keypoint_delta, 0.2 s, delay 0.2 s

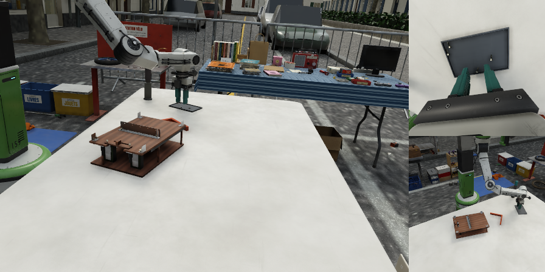R -84 464 1670, 3 100 4, 85 0 -53, 34. Base. Camera 1266, 2 36 93, 100 -7 0

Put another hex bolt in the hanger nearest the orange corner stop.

R500503501515500491486501509 B500500500
